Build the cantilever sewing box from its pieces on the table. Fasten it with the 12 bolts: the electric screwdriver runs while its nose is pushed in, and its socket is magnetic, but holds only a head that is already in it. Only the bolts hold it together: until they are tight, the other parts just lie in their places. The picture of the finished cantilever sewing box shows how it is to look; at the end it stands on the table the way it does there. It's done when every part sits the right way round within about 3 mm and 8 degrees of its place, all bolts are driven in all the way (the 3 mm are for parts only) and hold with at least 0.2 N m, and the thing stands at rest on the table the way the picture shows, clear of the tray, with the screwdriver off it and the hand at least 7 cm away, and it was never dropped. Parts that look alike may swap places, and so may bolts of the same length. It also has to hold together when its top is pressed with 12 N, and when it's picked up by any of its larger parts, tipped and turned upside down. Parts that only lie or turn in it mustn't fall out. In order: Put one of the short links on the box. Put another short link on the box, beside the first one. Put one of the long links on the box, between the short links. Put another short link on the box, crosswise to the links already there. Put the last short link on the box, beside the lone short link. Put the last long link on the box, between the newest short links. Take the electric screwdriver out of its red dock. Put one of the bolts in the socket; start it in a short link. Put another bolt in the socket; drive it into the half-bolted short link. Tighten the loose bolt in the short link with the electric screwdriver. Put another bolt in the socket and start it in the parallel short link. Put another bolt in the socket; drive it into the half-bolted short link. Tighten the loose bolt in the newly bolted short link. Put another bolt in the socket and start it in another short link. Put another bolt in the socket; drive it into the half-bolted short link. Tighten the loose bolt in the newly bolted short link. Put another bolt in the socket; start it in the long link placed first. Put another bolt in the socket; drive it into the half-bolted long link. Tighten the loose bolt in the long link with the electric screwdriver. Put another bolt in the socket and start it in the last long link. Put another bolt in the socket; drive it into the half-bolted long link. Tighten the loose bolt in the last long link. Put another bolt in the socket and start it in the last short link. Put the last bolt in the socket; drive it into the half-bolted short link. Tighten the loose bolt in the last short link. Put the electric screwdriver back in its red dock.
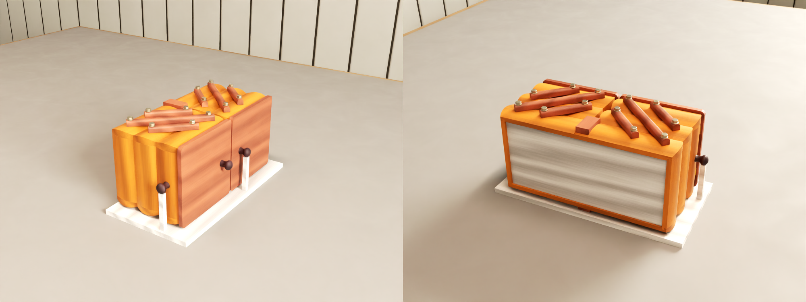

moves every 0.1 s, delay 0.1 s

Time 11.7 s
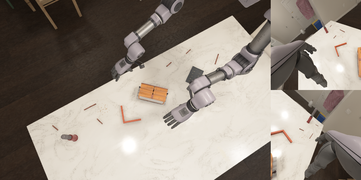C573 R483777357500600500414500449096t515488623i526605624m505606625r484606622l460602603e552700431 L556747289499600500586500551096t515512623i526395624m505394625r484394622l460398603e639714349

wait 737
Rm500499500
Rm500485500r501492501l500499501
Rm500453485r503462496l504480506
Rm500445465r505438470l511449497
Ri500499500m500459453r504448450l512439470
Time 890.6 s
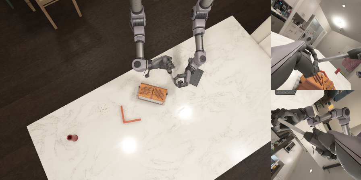C573 R561749355572465440567512573000t563597578i520533577m505529563r490528560l473540571e507752443 L566789346406518471474518595000t516459608i521448609m505456568r488459560l473461555e607752457

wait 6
Lm500500499r500500499l500500499
hold
Lm500500498l500499499
L500501500t500498500i500503498m500500499
L500502500
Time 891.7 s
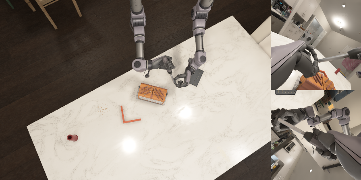C573 R561749355572465440567512573000t563597578i520533577m505529563r490528560l473540571e507752443 L566789346406518471474518595000t516459608i521448609m505456566r488459559l473461553e607752456

L501502499t500499500m500500501
R500499500 L501502498r500500501l500501501
L501503498i500502499m500500502
L501503499
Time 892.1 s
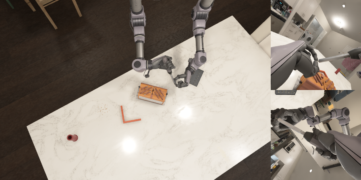C573 R561749355572465440567512573000t564597578i520533577m505529563r490528560l473540571e507752443 L566789346406518471474518595000t516460608i521448609m505456567r488459560l473461554e608752455

L501502500r500500501l500500501
L501502499
Lm500500501
hold
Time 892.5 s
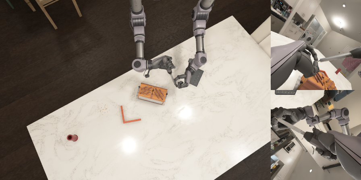C573 R561749355572465440567512573000t564597578i520533577m505529563r490528560l473540571e507752443 L566791345406518471474518595000t516459608i521448609m505456568r488459561l473461555e609752455

L500500500
hold
Li500501500
hold
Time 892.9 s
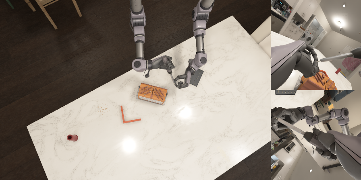C573 R561749355572465440567512573000t563597578i520533577m505529563r490528560l473540571e507752443 L567791345406518471474518595000t516459608i521448609m505456569r488459561l473461555e609752455

hold
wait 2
Lt500498499
hold
hold
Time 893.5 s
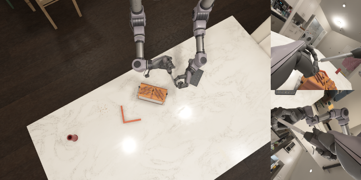C573 R561749355572465440567512573000t563597578i520533577m505529563r490528560l473540571e507752443 L567791345406518471474518595000t516459608i521448609m505456569r488459561l473461555e609752455

hold
hold
hold
hold
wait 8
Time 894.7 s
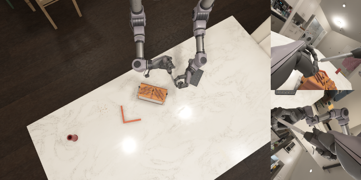C573 R561749355572465440567512573000t563597578i520533577m505529563r490528560l473540571e507752443 L567791345406518471474518595000t515458608i521448609m505456569r488459561l473461555e609752455

Lr500501501
L501501500t500501500i500500499m500500502r500501502l500501502
L502501500t500502500i500498500m500500504r500501504l500501503
L506501500t500506501i500495501m500500505r500500504l500501504
L509501500t500505501r500500503
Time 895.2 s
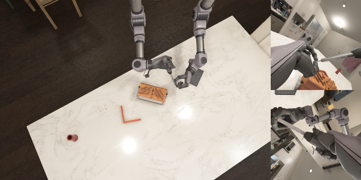C573 R561749355572465440567512573000t563597578i520533577m505529563r490528560l473540571e507752443 L568791345406518471474518595000t515460608i521446609m505456573r489460564l473462558e610752455

L511501501
R499500499 L510500502500501499500
R497501499501500501500 L508498501501501498500
R493502497503501502500 L505496499502501498500t500502500i500499500
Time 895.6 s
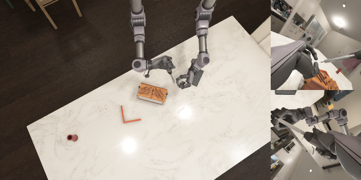C573 R560750354572465440567512573000t563597578i520533577m505529563r490528560l473540571e507752443 L572791346406520472475518595000t515464608i522443610m505456574r489460566l473463559e613752455

R484505492506504504500 L503496498502501498500i500498500
R476509487509506506500 L502497499t500501500
R469512482511508508500
R465513479513509510500
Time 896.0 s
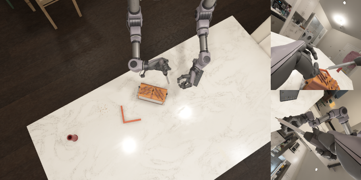C573 R551754349570478432571509570000t563597578i520533577m505529563r490528560l473540571e499753443 L573790345406522473476517596001t515465608i522442610m505456574r489460566l473463559e613752456

R463514478514509510500
R463516478514509510500
R462516479514509510500
R461516481514510510500
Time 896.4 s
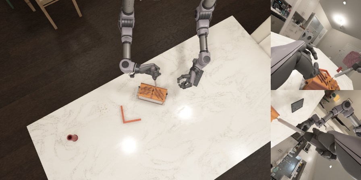C573 R537761341563499422577507563000t563597578i520533577m505529563r490528560l473540571e489752441 L573790345406522473476517596001t515465608i522442610m505456574r489460566l473463559e613752456

R463516481513509510500
R470516483511508509500
R479514486509506506500
R487512491506504504500
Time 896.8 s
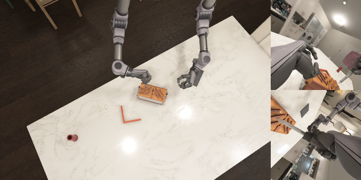C573 R522769333552521417584507554000t564597578i520533577m505529563r490528560l473540571e476750436 L573790345406522473476517596001t515465608i522442610m505456574r489460566l473463559e613752456

R493508496503502502500
R497504498
R500502499501501501500
hold
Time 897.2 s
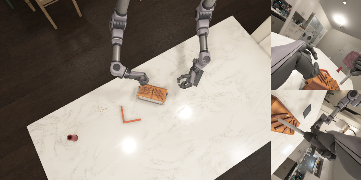C573 R520772331550524417585507553000t564597578i520533577m505529563r490528560l473540571e475749435 L573790345406522473476517596001t515465608i522442610m505456574r489460566l473463559e613752456

hold
hold
hold
hold
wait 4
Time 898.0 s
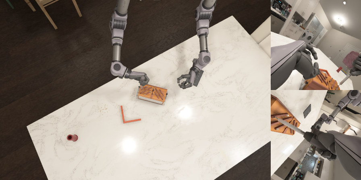C573 R520772331549525416585507552000t564597578i520533577m505529563r490528560l473540571e475750436 L573790345406522473476517596001t515465608i522442610m505456574r489460566l473463559e613752456

hold
hold
hold
hold
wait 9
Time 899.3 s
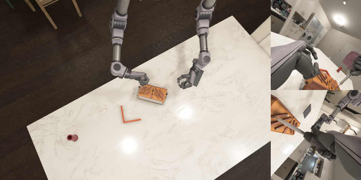C573 R520772331549525416585507552000t564597578i520533577m505529563r490528560l473540571e475750436 L573790345406522473476517596001t515465608i522442610m505456574r489460566l473463559e613752456

hold
hold
hold
hold
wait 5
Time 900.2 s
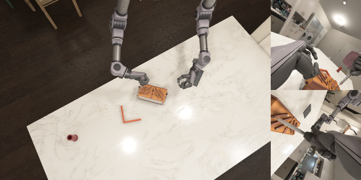C573 R520772331549525416585507552000t564597578i520533577m505529563r490528560l473540571e475750436 L573790345406522473476517596001t515465608i522442610m505456574r489460566l473463559e613752456

hold
hold
hold
hold
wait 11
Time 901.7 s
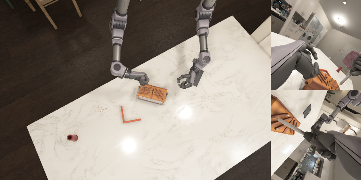C573 R520772331549525416585507552000t564597578i520533577m505529563r490528560l473540571e475750436 L573790345406522473476517596001t515465608i522442610m505456574r489460566l473463559e613752456

hold
hold
hold
hold
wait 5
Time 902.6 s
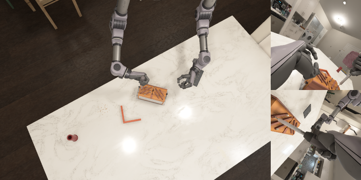C573 R520772331549525416585507552000t564597578i520533577m505529563r490528560l473540571e475750436 L573790345406522473476517596001t515465608i522442610m505456574r489460566l473463559e613752456

hold
hold
hold
hold
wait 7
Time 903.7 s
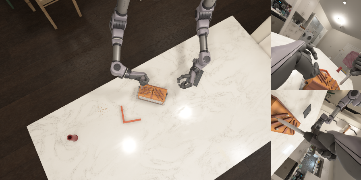C573 R520772331549525416585507552000t564597578i520533577m505529563r490528560l473540571e475750436 L573790345406522473476517596001t515465608i522442610m505456574r489460566l473463559e613752456

hold
hold
hold
hold
hold
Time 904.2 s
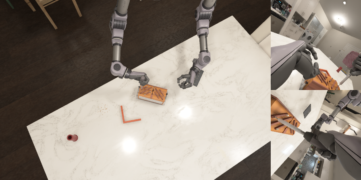C573 R520772331549525416585507552000t564597578i520533577m505529563r490528560l473540571e475750436 L573790345406522473476517596001t515465608i522442610m505456574r489460566l473463559e613752456

hold
hold
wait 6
R499500500
R498503500
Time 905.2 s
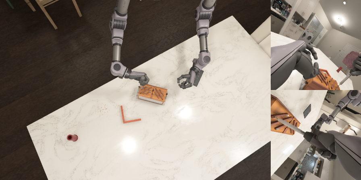C573 R520772331549524416585507552000t564597578i520533577m505529563r490528560l473540571e475750436 L573790345406522473476517596001t515465608i522442610m505456574r489460566l473463559e613752456

R498506499
R500503499
R502499498
hold
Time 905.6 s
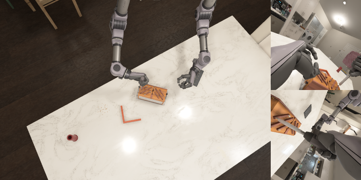C573 R520773331549524416585507552000t563597578i520533577m505529563r490528560l473540571e475750435 L573790345406522473476517596001t515465608i522442610m505456574r489460566l473463559e613752456

hold
hold
hold
hold
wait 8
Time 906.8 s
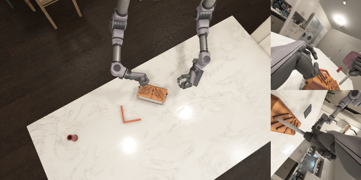C573 R520773331549525416585507552000t563597578i520533577m505529563r490528560l473540571e476750435 L573790345406522473476517596001t515465608i522442610m505456574r489460566l473463559e613752456

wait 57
R499502501
R499507501
R499507501
hold
R500501500
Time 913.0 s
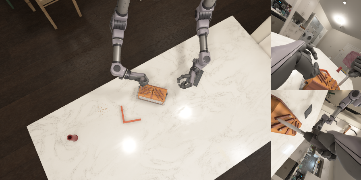C573 R520775331549525417585507552000t563597578i520533577m505529563r490528560l473540571e476750435 L573790345406522473476517596001t515465608i522442610m505456574r489460566l473463559e613752456

hold
R500500500
hold
hold
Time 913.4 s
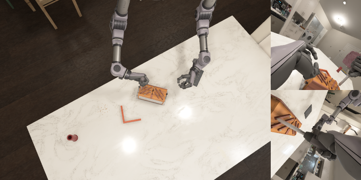C573 R520774331549525417585507552000t563597578i520533577m505529563r490528560l473540571e476750435 L573790345406522473476517596001t515465608i522442610m505456574r489460566l473463559e613752456

hold
hold
hold
hold
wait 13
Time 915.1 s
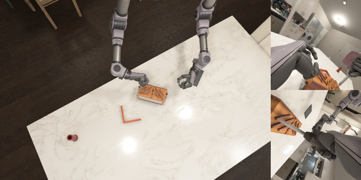C573 R520774331549525417585507552000t563597578i520533577m505529563r490528560l473540571e476750435 L573790345406522473476517596001t515465608i522442610m505456574r489460566l473463559e613752456

hold
hold
hold
hold
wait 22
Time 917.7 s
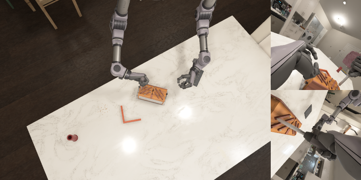C573 R520774331549525417585507552000t563597578i520533577m505529563r490528560l473540571e476750435 L573790345406522473476517596001t515465608i522442610m505456574r489460566l473463559e613752456

hold
hold
hold
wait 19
R500499501
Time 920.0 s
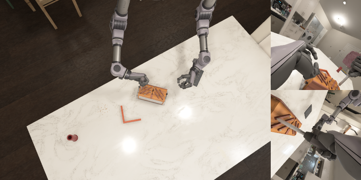C573 R520774331549525417585507552000t563597578i520533577m505529563r490528560l473540571e476750435 L573790345406522473476517596001t515465608i522442610m505456574r489460566l473463559e613752456

R500497501
R500496500
R500495499
hold
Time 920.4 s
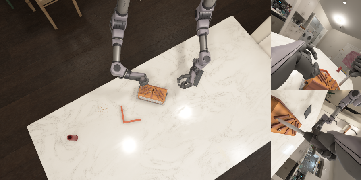C573 R520773331549525416585507552000t563597578i520533577m505529563r490528560l473540571e476750435 L573790345406522473476517596001t515465608i522442610m505456574r489460566l473463559e613752456

hold
hold
hold
hold
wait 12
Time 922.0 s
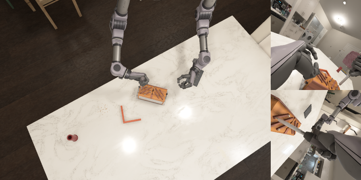C573 R520773331549525416585507552000t563597578i520533577m505529563r490528560l473540571e476750435 L573790345406522473476517596001t515465608i522442610m505456574r489460566l473463559e613752456

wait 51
R501503499
R501507499
R501506499
hold
R500501501
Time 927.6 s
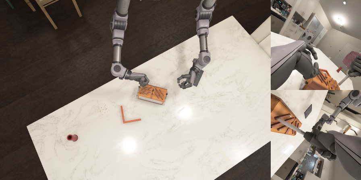C573 R520775331549525417585507552000t563597578i520533577m505529563r490528560l473540571e476750435 L573790345406522473476517596001t515465608i522442610m505456574r489460566l473463559e613752456

R499501501
R499501501
hold
Rl500500498
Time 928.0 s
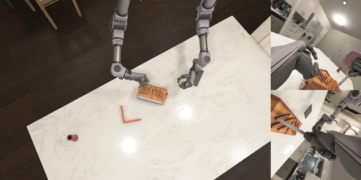C573 R520774331549525417585507552000t563597578i520533577m505529563r490528560l473540571e476750435 L573790345406522473476517596001t515465608i522442610m505456574r489460566l473463559e613752456

hold
hold
hold
hold
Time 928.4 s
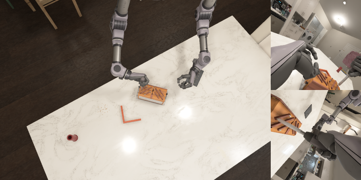C573 R520774331549525417585507552000t563597578i520533577m505529563r490528560l473540571e476750435 L573790345406522473476517596001t515465608i522442610m505456574r489460566l473463559e613752456

hold
hold
hold
hold
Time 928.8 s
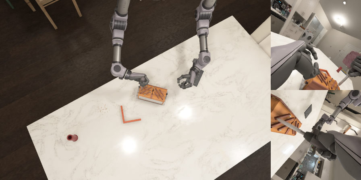C573 R520774331549525417585507552000t563597578i520533577m505529563r490528560l473540571e476750435 L573790345406522473476517596001t515465608i522442610m505456574r489460566l473463559e613752456

hold
hold
hold
hold
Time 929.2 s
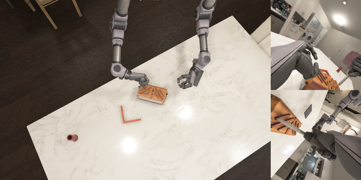C573 R520774331549525417585507552000t563597578i520533577m505529563r490528560l473540571e476750435 L573790345406522473476517596001t515465608i522442610m505456574r489460566l473463559e613752456

hold
hold
hold
hold
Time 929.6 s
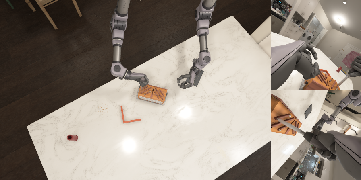C573 R520774331549525417585507552000t563597578i520533577m505529563r490528560l473540571e476750435 L573790345406522473476517596001t515465608i522442610m505456574r489460566l473463559e613752456

hold
hold
hold
hold
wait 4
